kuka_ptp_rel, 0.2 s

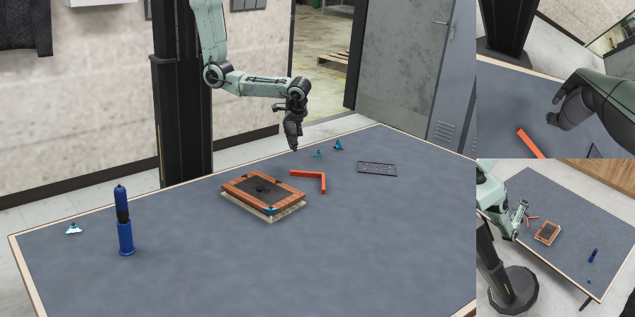R joints -25 3 92 22 -105 -126, 394 208 88, 27 -1 -96, -86 45 -24, 12, tips 20 32 148, 21 74 149, 8 53 87, -13 48 77. Torso joints 794. Base. Camera 1615 -898 836, -74 51 -44, 56 83 1

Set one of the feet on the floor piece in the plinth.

PTP_REL {A1 -6.37, A2 2.27, A3 -2.55, A4 -2.55, A5 0.45, A6 -1.75}
GRIP(8.4)
SET_middle({middle_x 0.1, middle_y 0.0, middle_z -2.6})
SET_ring({ring_x 0.0, ring_y 0.0, ring_z -1.1})
